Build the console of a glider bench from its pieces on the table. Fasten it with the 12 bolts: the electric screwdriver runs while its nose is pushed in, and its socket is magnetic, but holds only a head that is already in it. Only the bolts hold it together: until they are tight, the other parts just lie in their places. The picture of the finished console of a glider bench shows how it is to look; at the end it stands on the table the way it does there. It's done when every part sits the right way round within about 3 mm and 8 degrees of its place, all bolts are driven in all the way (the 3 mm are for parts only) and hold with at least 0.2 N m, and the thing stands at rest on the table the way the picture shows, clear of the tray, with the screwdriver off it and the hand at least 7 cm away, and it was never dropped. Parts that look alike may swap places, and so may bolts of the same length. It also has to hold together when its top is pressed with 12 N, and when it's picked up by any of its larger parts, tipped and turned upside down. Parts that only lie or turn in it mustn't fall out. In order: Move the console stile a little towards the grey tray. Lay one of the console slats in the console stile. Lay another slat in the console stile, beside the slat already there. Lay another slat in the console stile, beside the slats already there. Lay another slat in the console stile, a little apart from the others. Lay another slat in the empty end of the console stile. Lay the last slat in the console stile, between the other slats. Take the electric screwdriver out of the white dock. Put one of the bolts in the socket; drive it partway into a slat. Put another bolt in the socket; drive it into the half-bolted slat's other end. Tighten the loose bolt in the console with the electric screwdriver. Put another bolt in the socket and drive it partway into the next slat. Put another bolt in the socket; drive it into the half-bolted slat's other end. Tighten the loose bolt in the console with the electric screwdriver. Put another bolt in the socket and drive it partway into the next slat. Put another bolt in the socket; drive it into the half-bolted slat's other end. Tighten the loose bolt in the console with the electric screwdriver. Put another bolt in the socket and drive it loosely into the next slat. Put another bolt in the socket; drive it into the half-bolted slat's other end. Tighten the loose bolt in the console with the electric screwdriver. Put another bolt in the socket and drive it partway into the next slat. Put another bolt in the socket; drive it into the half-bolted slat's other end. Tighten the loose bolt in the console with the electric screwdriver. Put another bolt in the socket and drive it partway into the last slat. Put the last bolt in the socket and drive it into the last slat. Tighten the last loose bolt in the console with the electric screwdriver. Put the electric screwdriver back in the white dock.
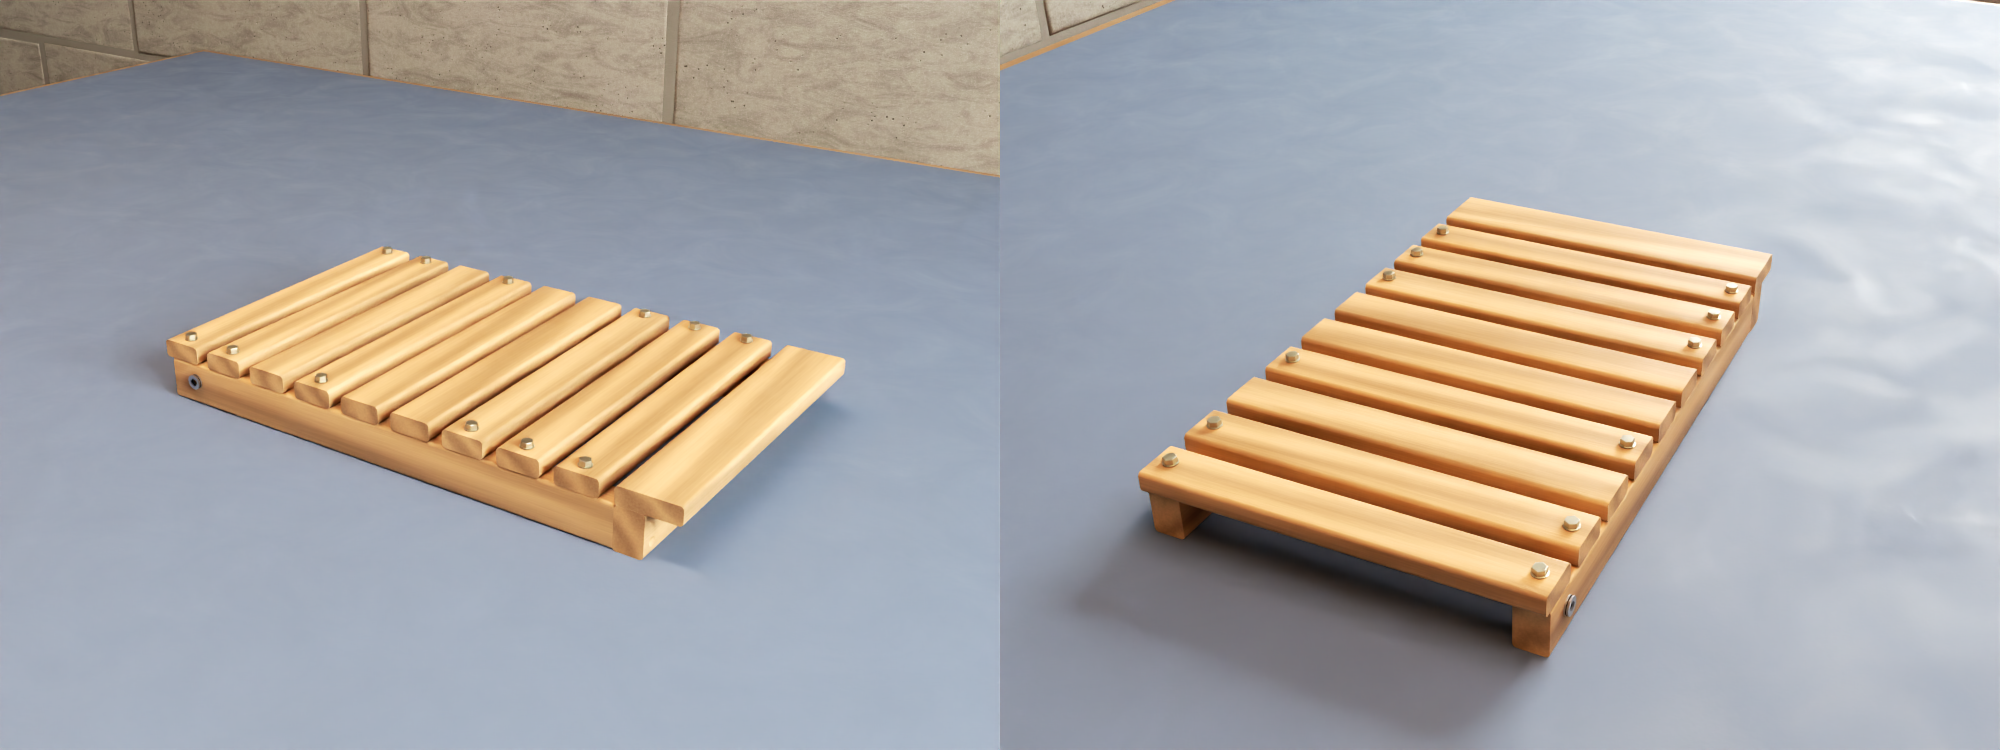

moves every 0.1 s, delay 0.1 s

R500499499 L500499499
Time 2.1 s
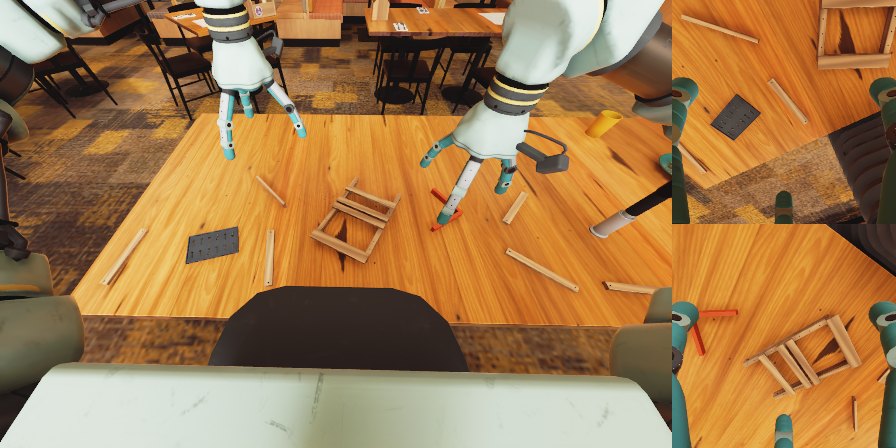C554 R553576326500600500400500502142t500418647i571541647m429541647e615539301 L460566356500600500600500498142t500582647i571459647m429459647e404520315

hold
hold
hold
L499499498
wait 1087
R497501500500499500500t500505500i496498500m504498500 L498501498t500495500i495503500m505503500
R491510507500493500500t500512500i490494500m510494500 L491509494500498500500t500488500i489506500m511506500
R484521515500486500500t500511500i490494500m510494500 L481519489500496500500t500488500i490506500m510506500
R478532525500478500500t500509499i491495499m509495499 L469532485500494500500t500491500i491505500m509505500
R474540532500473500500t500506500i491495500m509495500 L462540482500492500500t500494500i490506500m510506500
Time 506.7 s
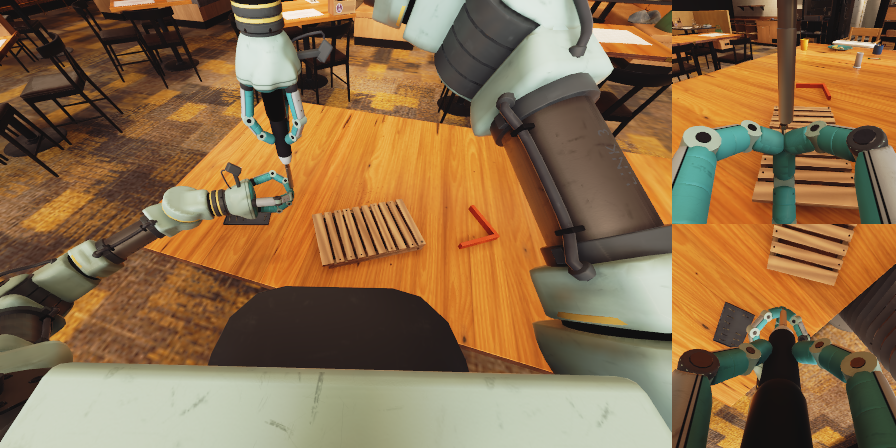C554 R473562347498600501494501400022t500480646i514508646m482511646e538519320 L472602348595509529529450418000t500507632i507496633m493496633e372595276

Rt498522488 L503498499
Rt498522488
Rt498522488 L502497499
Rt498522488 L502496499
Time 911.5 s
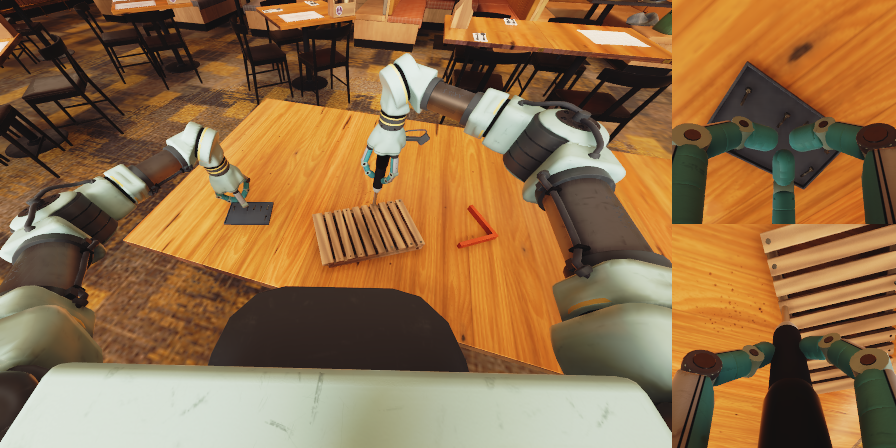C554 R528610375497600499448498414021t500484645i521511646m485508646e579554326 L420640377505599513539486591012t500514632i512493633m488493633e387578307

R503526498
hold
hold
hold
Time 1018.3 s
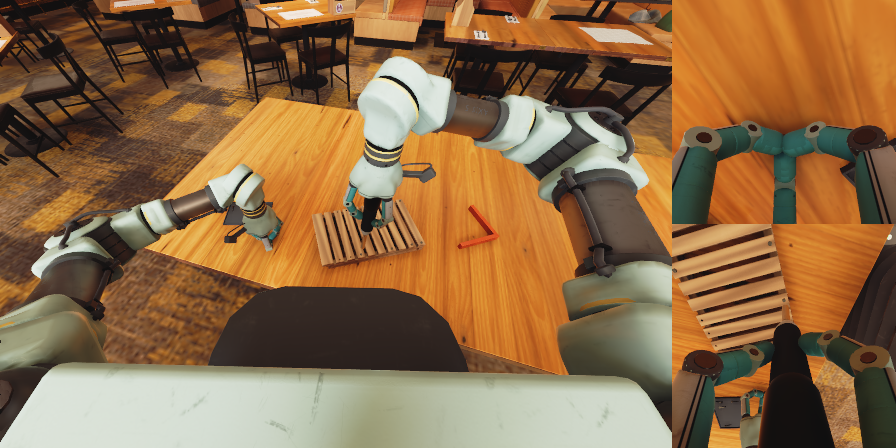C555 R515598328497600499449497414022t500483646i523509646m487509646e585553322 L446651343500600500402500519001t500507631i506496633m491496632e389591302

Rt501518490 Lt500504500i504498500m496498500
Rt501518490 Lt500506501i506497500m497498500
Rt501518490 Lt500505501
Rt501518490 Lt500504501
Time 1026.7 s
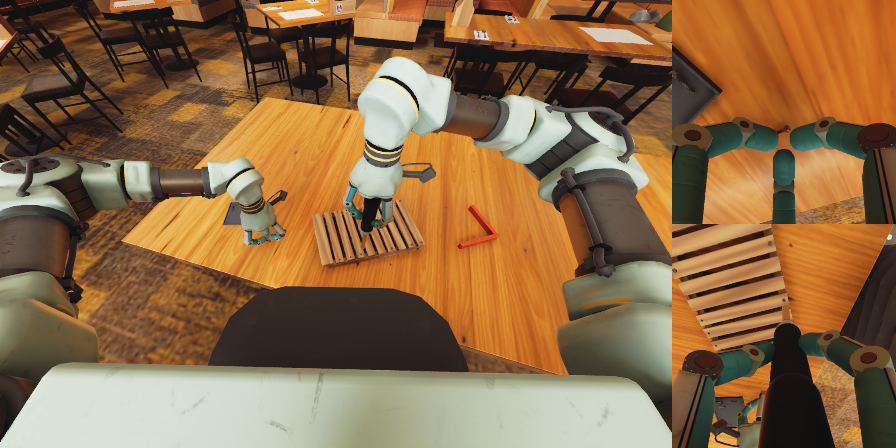C555 R515598328497600499449497414022t500484646i523509646m487509646e585553322 L446649344500600500598500480011t500514632i512493632m488493632e389566310

Rt501518490 L501511499
Rt501518490 L501508499
Rt501518490 L500506499
Rt501518490
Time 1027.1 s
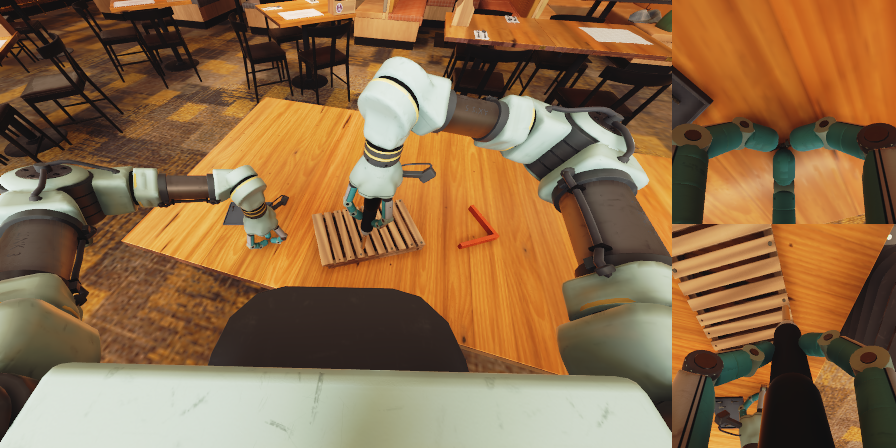C555 R515598328497600499448497414022t500484646i523509646m487509646e585553322 L446652344500600500598500480011t500514632i511493632m488493632e389568311

Rt501518490
Rt501518490 Lt500497501i498502501m502501501
Rt501518490 Lt500495501i496503501m504502501
Rt501518490
Rt501518490 L500502498t500495500i496503500m504503500
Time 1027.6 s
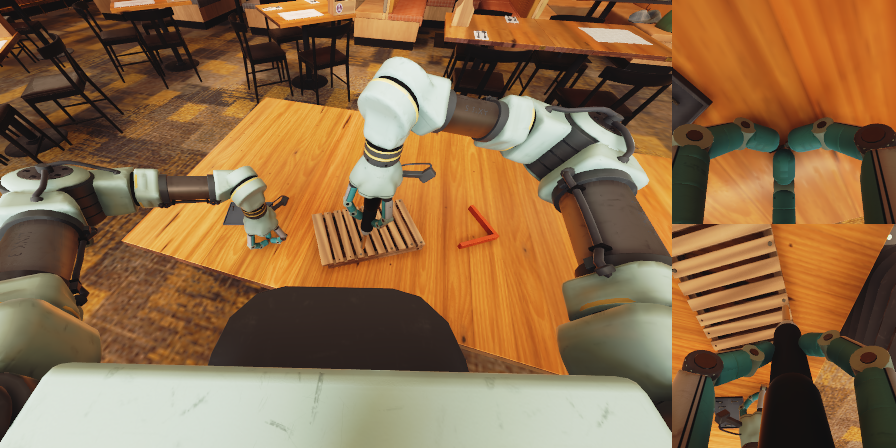C554 R515598328497600499449497414022t500484646i523509646m487509646e585553322 L446652344500600500598500480005t500510633i509495633m491495633e389568311

Rt501518490 Lt500495500i495503500m505503500
Rt501518490 Lt500500499i497502500m501500500
Rt501518490 Lt500499498i497502497m503502497
Rt501518490 Lt500497497i495503495m506503495
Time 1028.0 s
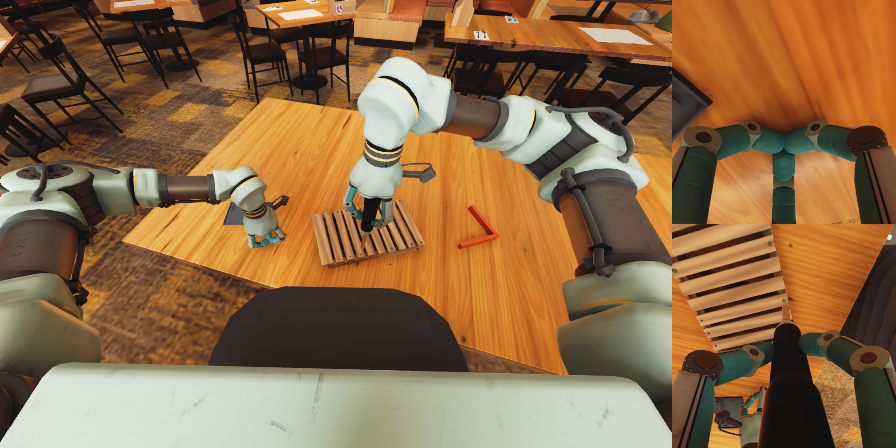C554 R515598328497600499449497414022t500484646i523509646m487509646e585553322 L446652344500600500598500480002t500509633i507496633m492495633e389568311

Rt501518490 L500501498t500494496i494503494m507504494
Rt501518490 L500494499t500495497i495503496m506503496
Rt501518490 L500486499t500497499i497502499m504502499
Rt501518490 L500479499i496502498m504502498
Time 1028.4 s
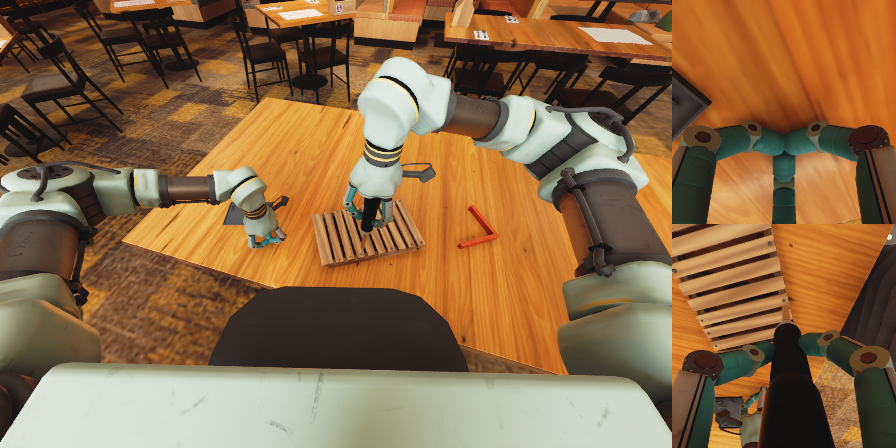C555 R515598328497600499448497414022t500484646i523509646m487509646e585553322 L446651344500600500598500480000t500508632i507496632m493496632e389567311

Rt501518490 L500475498t500497498m505503497
Rt501518490 L500475498t500496497i495503496m506504496
Rt501518490 L501477497i494503495m506504495
Rt501518490 L501483498t500495497
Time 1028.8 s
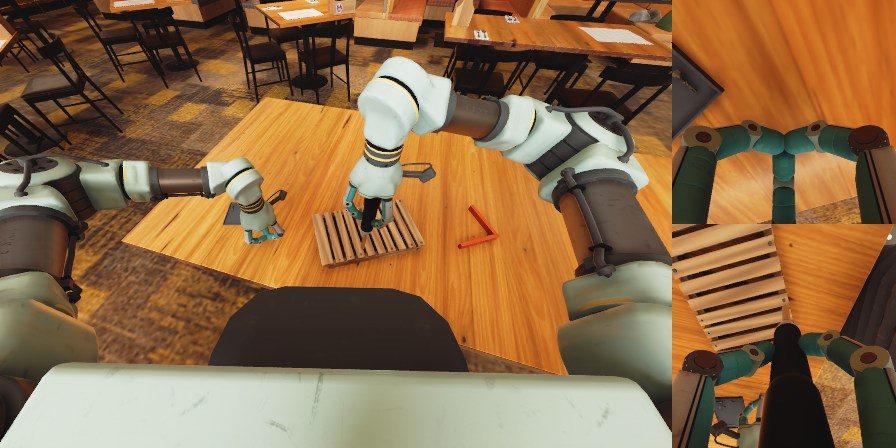C555 R515598328497600499448497414022t500484646i523509646m487509646e585553322 L446644344500600500598500480000t500508632i507496632m493496632e388563310

Rt501518490 L501490498i494503496
Rt501518490 Li495503497
Rt501518490 Lt500497498
Rt501518490 Lm506503495
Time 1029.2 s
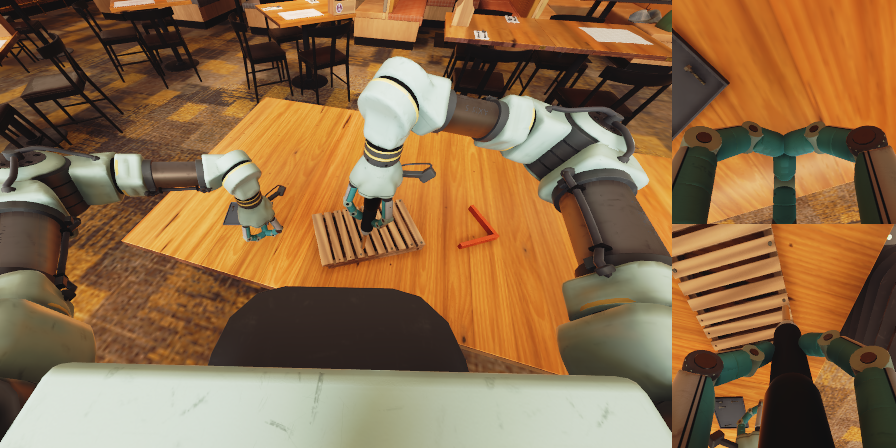C555 R515598328497600499449497414022t500484646i523509646m487509646e585553322 L446641343500600500598500480000t500506631i505497631m493497632e387561310

Rt501518490
Rt501518490 Li496502498m506502496
Rt501518490 Lt500498499i497502498
Rt501518490 Lt500499499i498502499m505502497
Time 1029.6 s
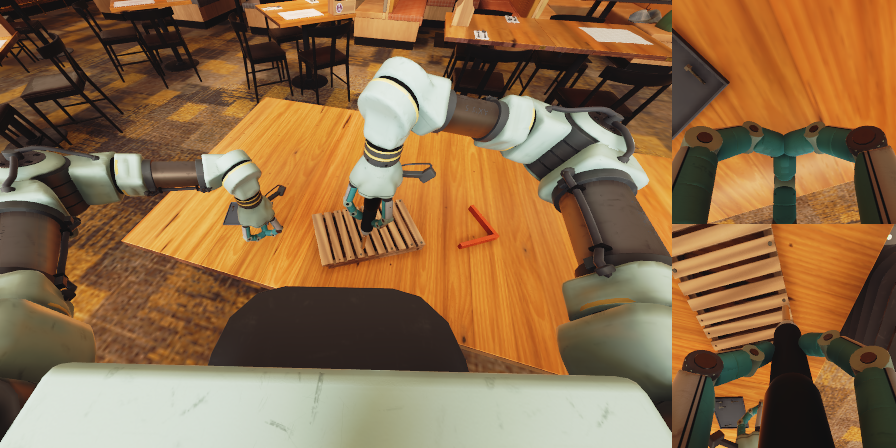C555 R515598328497600499448497414022t500484646i523509646m487509646e585553322 L446641343500600500598500480000t500506631i505497631m493496632e387561310

Rt501518490
Rt501518490 Li498501499m504502497
Rt501518490
Rt501518490 Li498500499
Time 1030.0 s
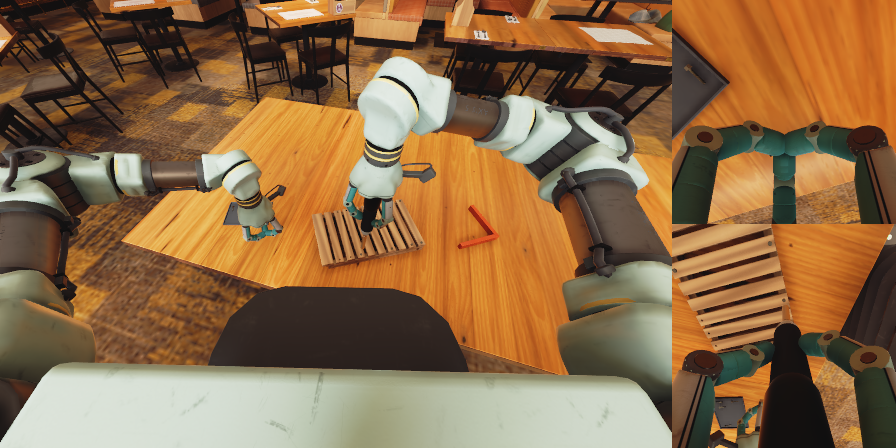C555 R515598328497600499449497414022t500484646i523509646m487509646e585553322 L446641343500600500598500480000t500507631i506497631m493496632e387561310

Rt501518490
Rt501518490 Lt500499499
Rt501518490
Rt501518490 Lm505502496
